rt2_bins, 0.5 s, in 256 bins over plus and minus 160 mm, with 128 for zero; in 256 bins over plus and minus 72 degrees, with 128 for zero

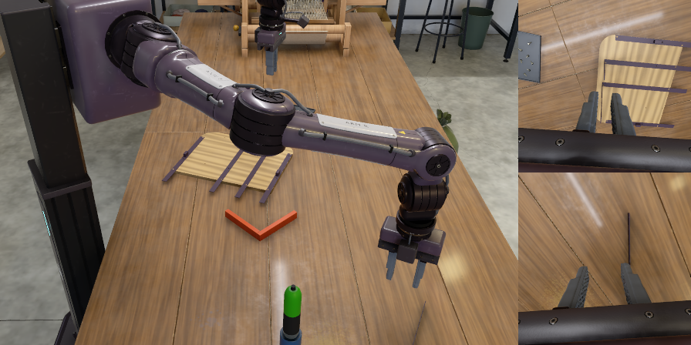R 387 -661 883, 0 0 -100, 56 -83 0, 40. L 515 42 1025, 0 -1 -100, -77 -64 0, 16. Base. Camera -244 -1170 1655, 42 71 -57, 86 -51 0

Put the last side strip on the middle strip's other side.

0 127 127 127 128 128 128 161 127 126 128 127 128 128 219 98 73 128
